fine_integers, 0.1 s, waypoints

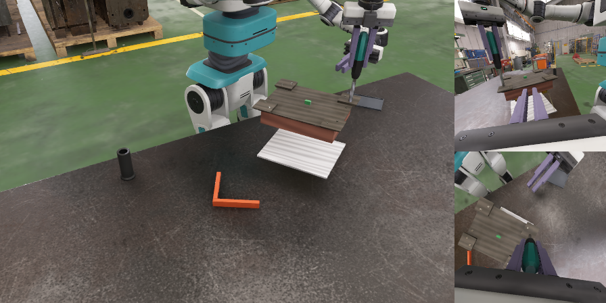R 568 -74 323, -3 6 -100, 83 56 1, 27. L 448 70 220, -1 -99 -14, -100 1 0, 13. Base. Camera 1045 -1125 802, -56 58 -59, 72 69 0
56786,-7426,32260,-14391,-27263,-577,2679,44850,6979,21972,13059,-13117,11365,1263,0,0,0

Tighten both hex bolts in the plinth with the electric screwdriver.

56804,-7424,32310,-17323,-25514,-593,0,44827,6994,21981,13060,-13109,11348,1263,-3,-5,-4
